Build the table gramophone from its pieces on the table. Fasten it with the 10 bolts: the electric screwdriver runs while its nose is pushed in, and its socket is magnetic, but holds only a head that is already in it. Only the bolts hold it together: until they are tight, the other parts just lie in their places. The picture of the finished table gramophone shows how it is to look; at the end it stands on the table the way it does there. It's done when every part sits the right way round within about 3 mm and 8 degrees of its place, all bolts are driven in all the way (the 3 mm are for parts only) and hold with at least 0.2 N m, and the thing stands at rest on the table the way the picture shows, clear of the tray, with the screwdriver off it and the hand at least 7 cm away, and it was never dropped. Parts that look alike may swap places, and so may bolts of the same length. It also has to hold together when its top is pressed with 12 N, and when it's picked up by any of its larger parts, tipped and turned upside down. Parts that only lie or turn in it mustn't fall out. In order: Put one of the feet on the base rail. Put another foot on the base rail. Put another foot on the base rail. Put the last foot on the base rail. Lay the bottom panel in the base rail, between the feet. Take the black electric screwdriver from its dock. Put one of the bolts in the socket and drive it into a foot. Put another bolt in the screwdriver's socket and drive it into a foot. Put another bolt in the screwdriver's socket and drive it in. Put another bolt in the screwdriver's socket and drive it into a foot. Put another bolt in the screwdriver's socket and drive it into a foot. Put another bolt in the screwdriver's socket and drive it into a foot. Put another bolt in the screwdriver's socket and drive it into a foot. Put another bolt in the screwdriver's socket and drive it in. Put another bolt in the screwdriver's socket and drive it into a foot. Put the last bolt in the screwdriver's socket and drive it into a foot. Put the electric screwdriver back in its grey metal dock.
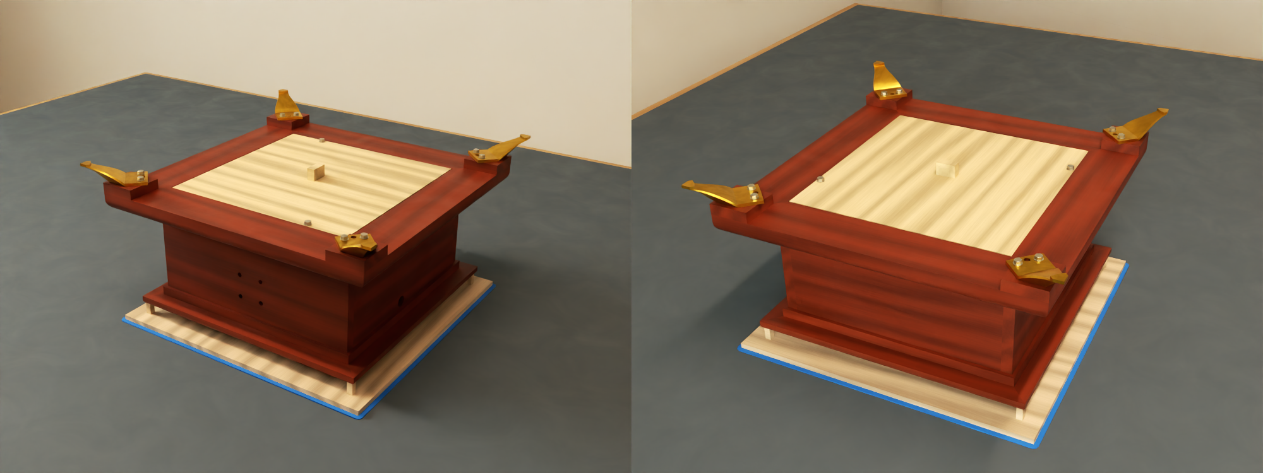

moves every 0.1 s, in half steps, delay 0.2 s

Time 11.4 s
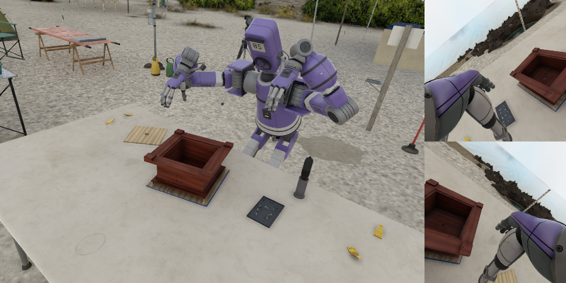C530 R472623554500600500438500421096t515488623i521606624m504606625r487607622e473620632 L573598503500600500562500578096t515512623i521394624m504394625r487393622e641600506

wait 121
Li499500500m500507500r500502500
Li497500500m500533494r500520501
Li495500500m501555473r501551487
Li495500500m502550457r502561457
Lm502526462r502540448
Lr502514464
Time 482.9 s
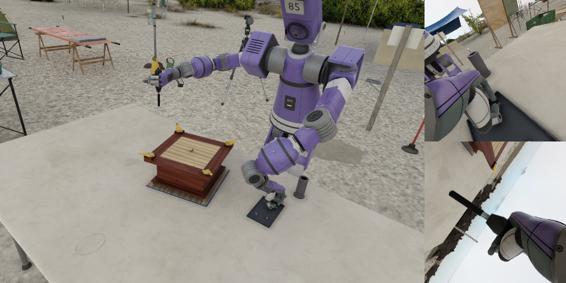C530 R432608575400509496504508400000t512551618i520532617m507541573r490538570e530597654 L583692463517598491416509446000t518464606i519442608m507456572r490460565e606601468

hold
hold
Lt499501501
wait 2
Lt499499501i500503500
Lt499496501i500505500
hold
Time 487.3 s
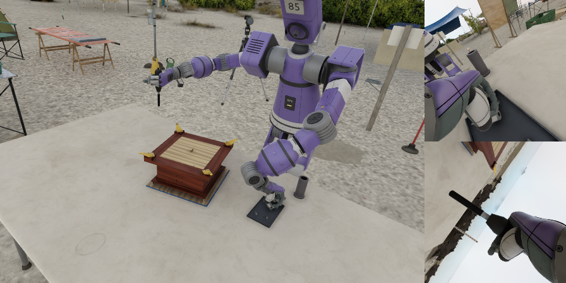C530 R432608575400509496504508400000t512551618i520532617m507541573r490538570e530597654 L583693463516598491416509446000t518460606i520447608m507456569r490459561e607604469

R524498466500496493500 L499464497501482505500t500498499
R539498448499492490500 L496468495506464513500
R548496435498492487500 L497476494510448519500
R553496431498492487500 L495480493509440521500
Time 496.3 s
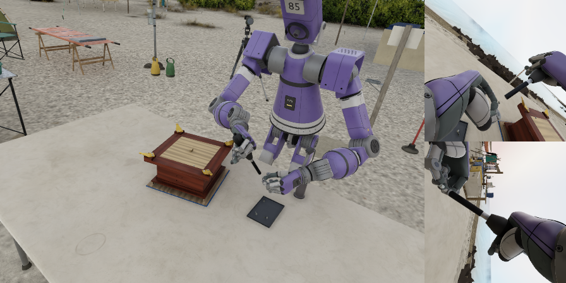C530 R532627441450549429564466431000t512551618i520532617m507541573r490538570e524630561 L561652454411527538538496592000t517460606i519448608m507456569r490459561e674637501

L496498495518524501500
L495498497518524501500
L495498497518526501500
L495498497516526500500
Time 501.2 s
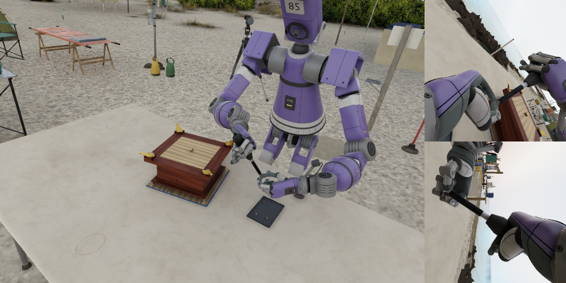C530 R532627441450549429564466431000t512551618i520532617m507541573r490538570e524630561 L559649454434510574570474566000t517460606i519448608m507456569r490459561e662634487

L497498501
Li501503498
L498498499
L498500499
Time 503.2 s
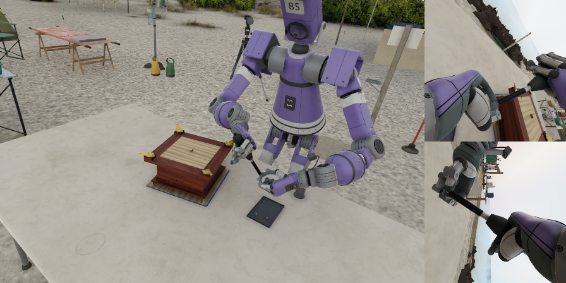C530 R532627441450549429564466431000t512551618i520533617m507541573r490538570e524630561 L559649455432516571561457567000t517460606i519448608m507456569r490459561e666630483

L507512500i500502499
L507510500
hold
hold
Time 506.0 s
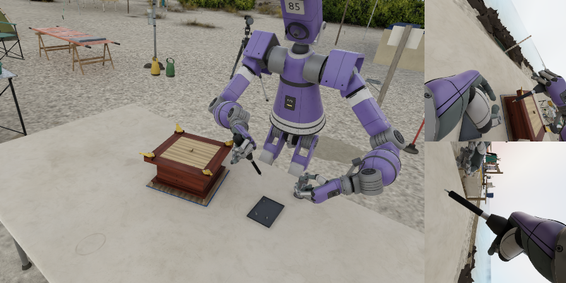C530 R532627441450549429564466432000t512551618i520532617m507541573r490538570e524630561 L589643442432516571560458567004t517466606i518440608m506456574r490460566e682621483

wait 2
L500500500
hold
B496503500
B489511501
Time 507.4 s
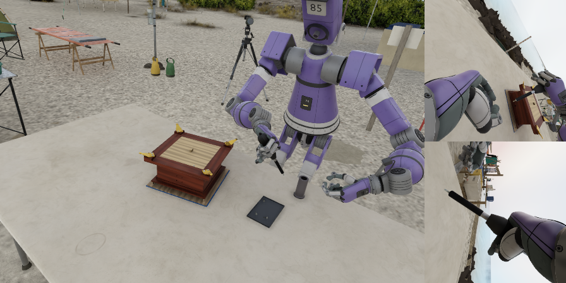C530 R555627444450549428565466432000t512551618i520532617m507541573r490538570e545630564 L614642444431516571560458568003t517466606i518440608m506457574r490460566e705620487

hold
hold
hold
hold
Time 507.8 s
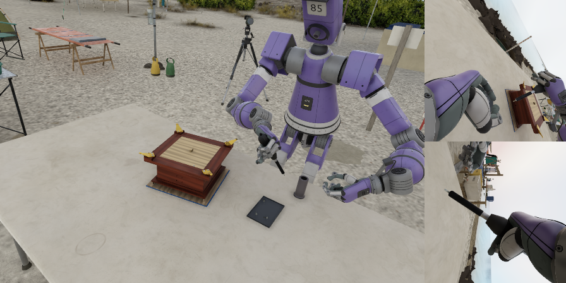C530 R554627444450549428565466432000t512551618i520532617m507541573r490538570e546630564 L613642444432516571560457567003t517466606i518440608m506457574r490460566e705620487

hold
hold
hold
hold
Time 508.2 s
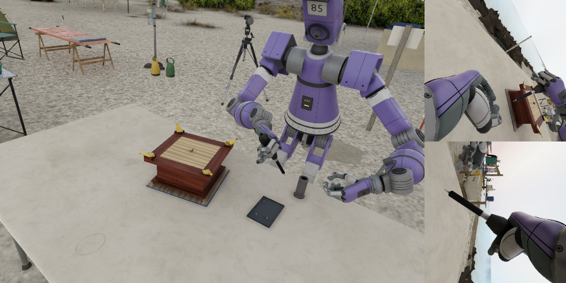C530 R555627444450549428565466432000t512551618i520532617m507541573r490538570e546630564 L614642444432516571560457567003t517466606i518440608m506457574r490460566e705620487

hold
hold
hold
hold
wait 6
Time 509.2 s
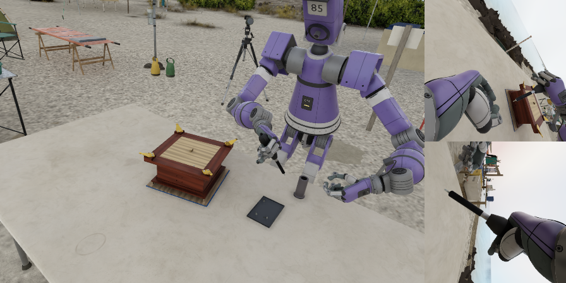C530 R555627444450549428565466432000t512551618i520532617m507541573r490538570e546630564 L614642444432516571560457567003t517466606i518440608m506457574r490460566e705620487

hold
hold
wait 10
R493496508
R482492520499502497500
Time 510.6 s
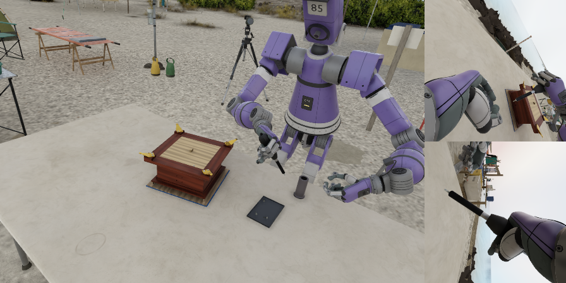C530 R555627444450549428565466432000t512551618i520532617m507541573r490538570e546630564 L614642444432516571560457567003t517466606i518440608m506457574r490460566e705620487

R467488538497504494500
R450486555496506491500
R440482565494508490500
R435480569494508490500
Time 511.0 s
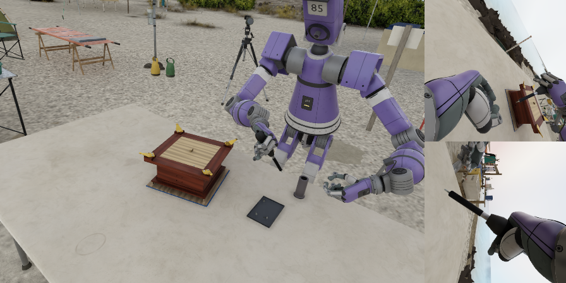C530 R551626448450549428563464431000t512551618i520532617m507541573r490538570e543630568 L614642444432516571560457567003t517466606i518440608m506457574r490460566e705620487

R433482572496508491500
R434486571497510494500
R433490572499512495500
R434494575501512498500
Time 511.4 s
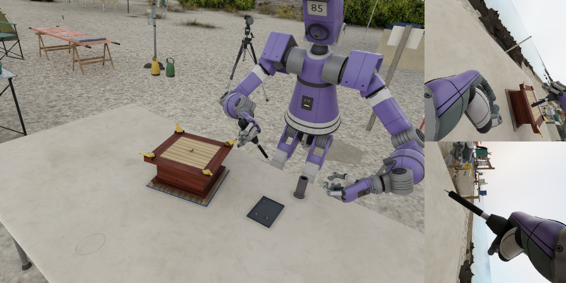C530 R537622463449549429556457430000t512551618i520532617m507541573r490538570e536629584 L614642444432516571560457567003t517466606i518440608m506457574r490460566e705620487

R433494572502512501500
R434494568503514502500
R431496569507516504500
R432496571508518507500
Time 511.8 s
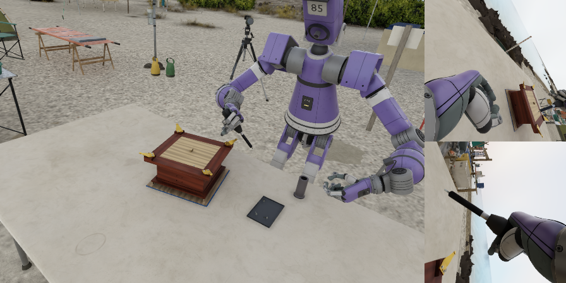C530 R524621478445549433550455426000t512551618i520532617m507541573r490538570e532625601 L614642444432516571560457567003t517466606i518440608m506457574r490460566e705620487

R433496572508518509500
R434496575510518510500
R431498576513520514500
R435498569513522517500
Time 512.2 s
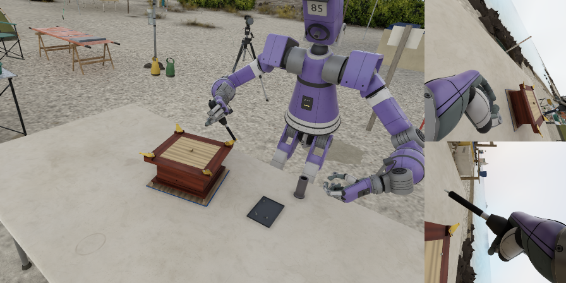C530 R507619495434549443542461418000t512551618i520532617m507541573r490538570e530618615 L614642444432516571560457567003t517466606i518440608m506457574r490460566e705620487

R435498569514522520500
R435498569516522521500
R435498569518524524500
R434498571519526527500
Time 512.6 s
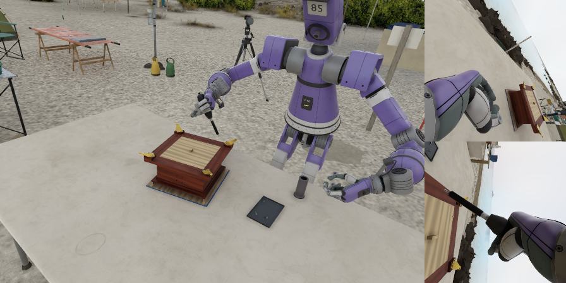C530 R492619512421544458533474410000t512551618i520532617m507541573r490538570e530611627 L614642444432516571560457567003t517466606i518440608m506457574r490460566e705620487

R434498571520526530500
R434498568521526532500e519512515
R437498563519524532500
R444502558519522527500
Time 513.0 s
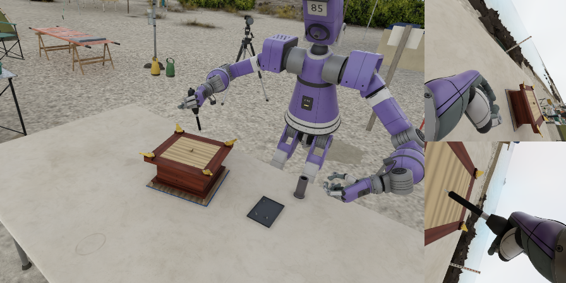C530 R477618528407530478520492402000t512551618i520532617m507541573r490538570e532607634 L614642444432516571560457567003t517466606i518440608m506457574r490460566e705620487

R461508544514518520500
R479516525507510511500
R493518508502504504500
hold
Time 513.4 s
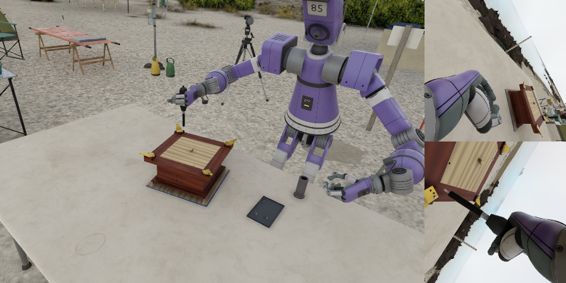C530 R465617540401512495505507400000t512551618i520532617m507541573r490538570e536611636 L614642444432516571560457567003t517466606i518440608m506457574r490460566e705620487

hold
hold
hold
hold
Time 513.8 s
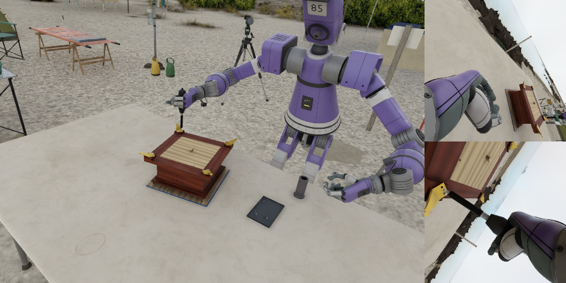C530 R464620541401510497504508400000t512551618i520532617m507541573r490538570e538613636 L614642444432516571560457567003t517466606i518440608m506457574r490460566e705620487

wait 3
R500500500
R500504500
R500508500
R501508498
R501506498
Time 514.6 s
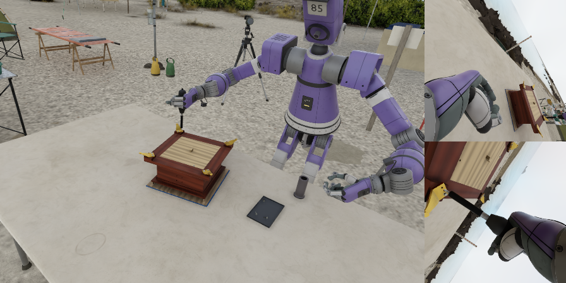C530 R464620541401510497503508400000t512551618i520532617m507541573r490538570e538613635 L614642444432516571560457567003t517466606i518440608m506457574r490460566e705620487

R500504500
R500506500
R498504499
hold
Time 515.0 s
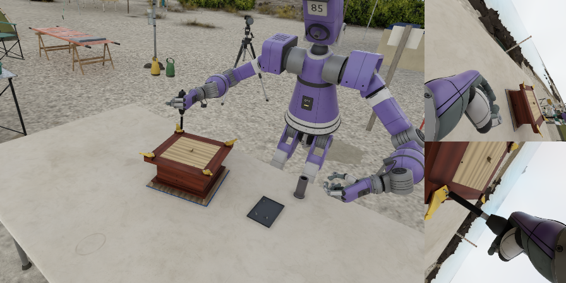C530 R464621541401510497504508400000t512551618i520532617m507541572r490538570e538614635 L614642444432516571560457567003t517466606i518440608m506457574r490460566e705620487

R501502498
R503502499
R503502502
hold
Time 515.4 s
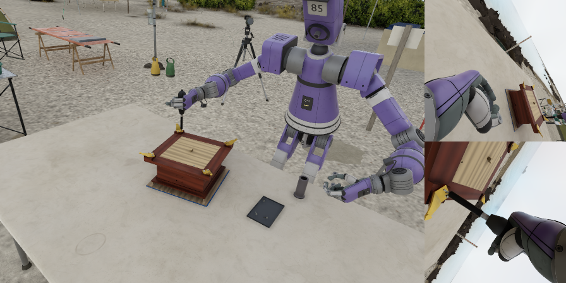C530 R464621541401511497504508400000t512551618i520532617m507541572r490538570e538614635 L614642444432516571560457567003t517466606i518440608m506457574r490460566e705620487

R501500503
hold
R497500501
R496500500
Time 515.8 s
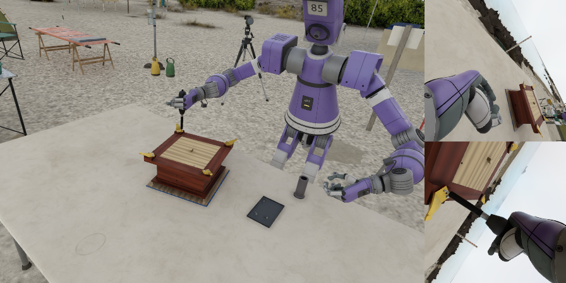C530 R464621541401511497504508400000t512551618i520532617m507541572r490538570e538614635 L614642444432516571560457567003t517466606i518440608m506457574r490460566e705620487

R497500498
R499498495
R502500497
R505500499
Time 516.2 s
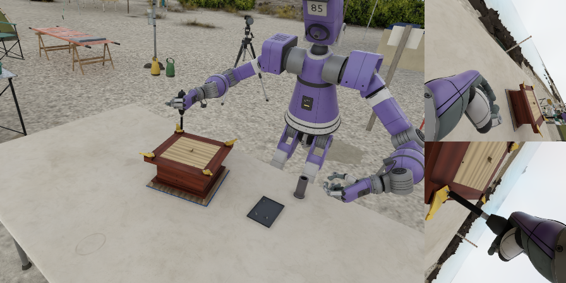C530 R464622541401511497504508400000t512551618i520532617m507541572r490538570e538614635 L614642444432516571560457567003t517466606i518440608m506457574r490460566e705620487

R506502501
R504502505
R501502505
R498502503
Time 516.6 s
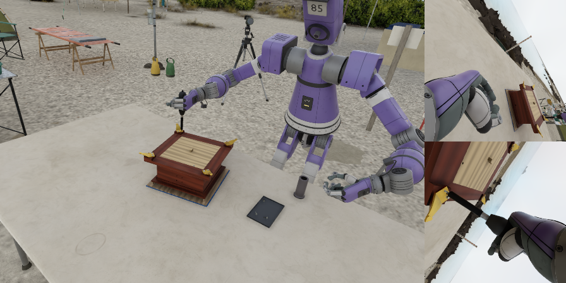C530 R464622541401510497504508400000t512551618i520532617m507541572r490538570e538615635 L614642444432516571560457567003t517466606i518440608m506457574r490460566e705620487

R496504502
R496504500
R499504497
hold
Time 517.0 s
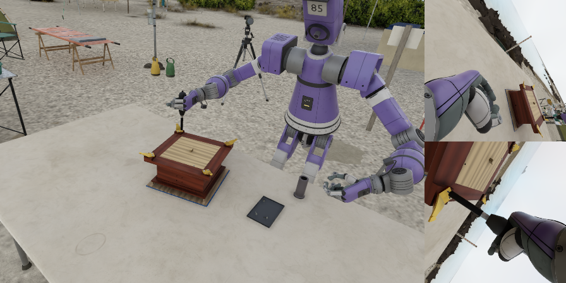C530 R464623542401510497504508400000t512551618i520532617m507541572r490538570e539615635 L614642444432516571560457567003t517466606i518440608m506457574r490460566e705620487

R501504498
hold
hold
hold
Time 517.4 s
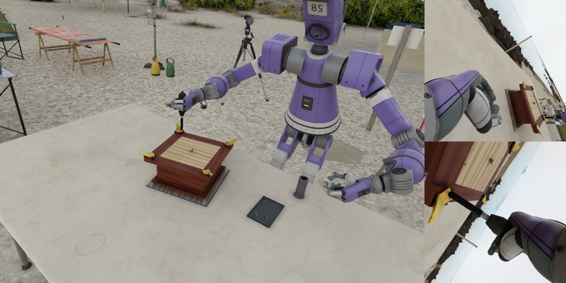C530 R464623541401511497504508400000t512551618i520532617m507541572r490538570e539615635 L614642444432516571560457567003t517466606i518440608m506457574r490460566e705620487

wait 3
R500506500
R500510500
R500512500
R500512500
R500512500
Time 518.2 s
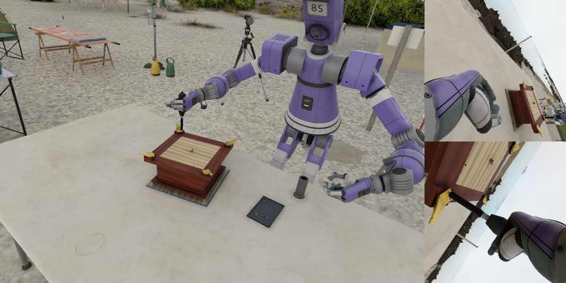C530 R464624541401511497504508400000t512551618i520532617m507541572r490538570e539615635 L614642444432516571560457567003t517466606i518440608m506457574r490460566e705620487

R500512500
hold
hold
hold
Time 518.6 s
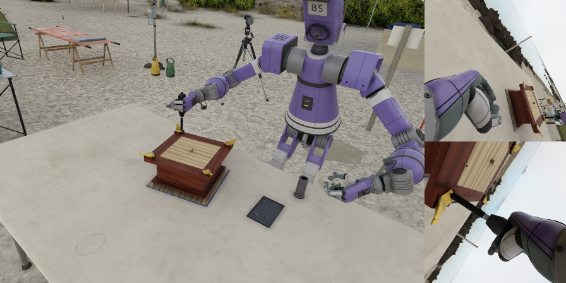C530 R464624541401511497504508400000t512551618i520532617m507541572r490538570e539616635 L614642444432516571560457567003t517466606i518440608m506457574r490460566e705620487

hold
hold
hold
hold
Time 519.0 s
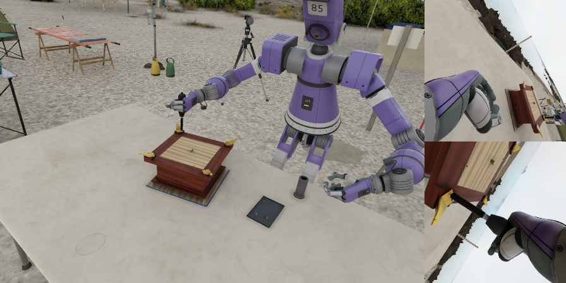C530 R464624541401511497504508400000t512551618i520532617m507541572r490538570e539616635 L614642444432516571560457567003t517466606i518440608m506457574r490460566e705620487

R500510500
hold
hold
R503510499
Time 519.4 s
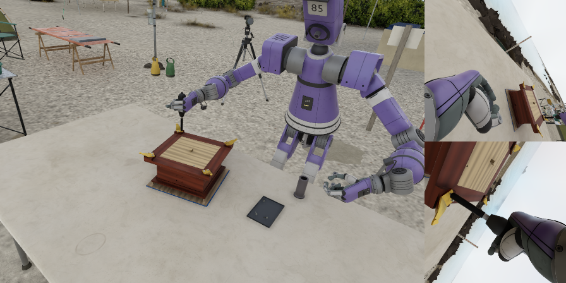C530 R464625541401511497504508400000t512551618i520532617m507541572r490538570e539616635 L614642444432516571560457567003t517466606i518440608m506457574r490460566e705620487

hold
hold
hold
R500510500
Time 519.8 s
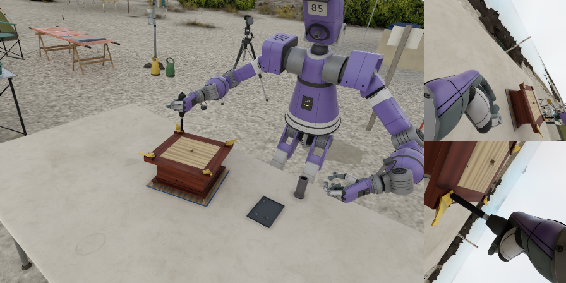C530 R464625541401511497504508400000t512551618i520532617m507541572r490538569e539616635 L614642444432516571560457567003t517466606i518440608m506457574r490460566e705620487

hold
hold
hold
hold
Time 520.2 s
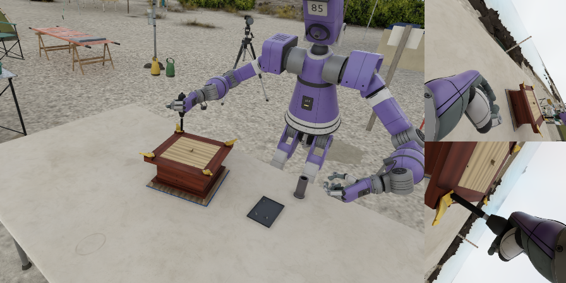C530 R464625541401511497504508400000t512551618i520532617m507541572r490538570e539616635 L614642444432516571560458567003t517466606i518440608m506457574r490460566e705620487

hold
hold
R500510500
hold
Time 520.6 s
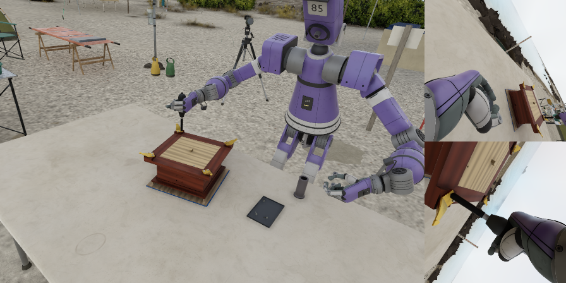C530 R464625541401511497504508400000t512551618i520532617m507541572r490538570e539616635 L614642444432516571560457567003t517466606i518440608m506457574r490460566e705620487

hold
hold
R501510498
hold
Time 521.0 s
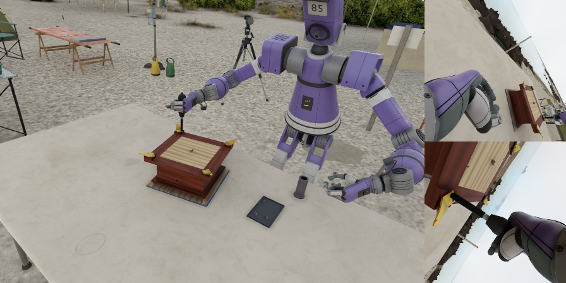C530 R464625541401511497504508400000t512551618i520532617m507541572r490538570e539616635 L614642444432516571560458567003t517466606i518440608m506457574r490460566e705620487

hold
R502510501
hold
hold
